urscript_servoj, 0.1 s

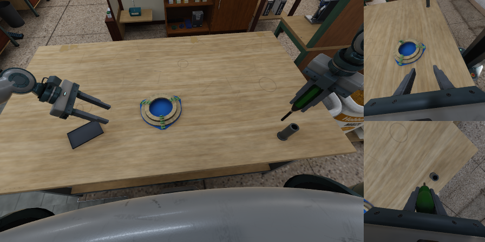R joints 82 87 -81 130 -91 91 -79, 403 -466 233, 2 -1 -100, -85 -53 -1, 34. L joints 70 70 -88 113 -68 53 -61, 498 261 152, 0 -64 -77, -100 0 0, 60. Torso joints 734. Camera 121 -8 683, 50 -6 -86, -11 -99 0
servoj([1.4338, 1.5174, -1.4191, 2.2627, -1.5911, 1.5799, -1.3797]) # right
rq_move(188) # right
servoj([1.2287, 1.2179, -1.5312, 1.9653, -1.1800, 0.9296, -1.0710]) # left
rq_move(135) # left
set_torso([0.734])

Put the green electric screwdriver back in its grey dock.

servoj([1.4216, 1.6113, -1.4122, 2.2327, -1.5893, 1.5734, -1.4066]) # right
rq_move(208) # right
servoj([1.2342, 1.2196, -1.5291, 1.9682, -1.1779, 0.9349, -1.0668]) # left
set_torso([0.731])
